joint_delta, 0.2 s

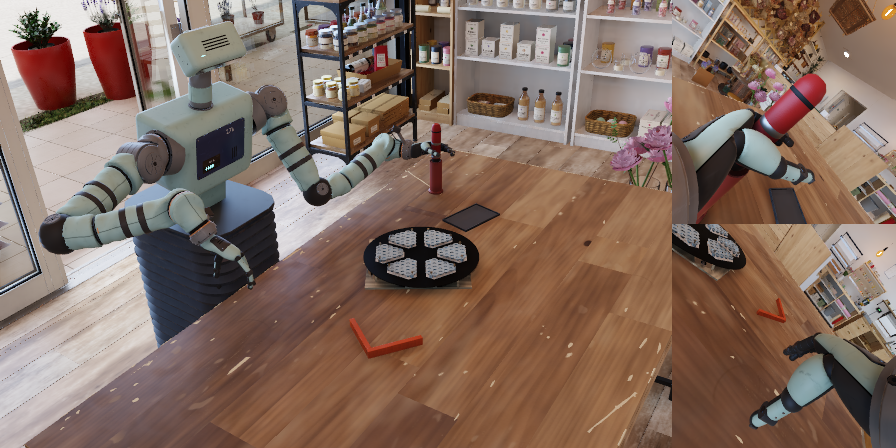R joints 19 81 -3 130 86 -81 62, 454 -319 149, 1 0 -100, 98 17 1, 81, tips 13 -11 103, 18 87 105, 3 89 105. L joints 46 0 83 103 65 -74 44, 531 539 150, 94 -34 0, -34 -94 7, 42, tips 18 -6 107, 18 -53 105, 3 -67 103. Torso joints 185. Base. Camera 1488 -1212 1007, -55 68 -48, 80 60 -7

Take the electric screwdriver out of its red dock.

Rt500500500i500501499m500500500 L500500500500499500500458t509453481i499519451m501535455 B500500500
